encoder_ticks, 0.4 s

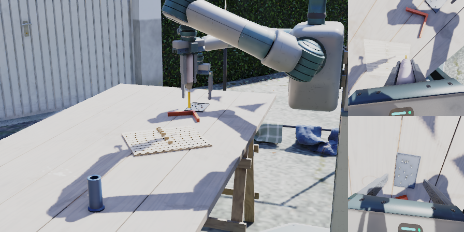R joints 86 53 -90 97 87 -87 -48, 621 -351 64, 0 0 -100, -100 -4 0, 124. L joints 116 15 -105 102 -67 78 42, 541 -2 225, 0 0 -100, -62 -78 0, 35. Torso joints 611. Base. Camera -41 1696 618, 34 -89 -29, -94 -35 -2
3026,2651,1020,3156,3037,1064,1501,124,3369,2223,849,3207,1290,2933,2528,35,611,0,0,2048

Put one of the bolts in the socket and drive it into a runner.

3026,2649,1020,3152,3037,1061,1525,84,3371,2223,849,3207,1290,2934,2529,0,611,0,0,2048
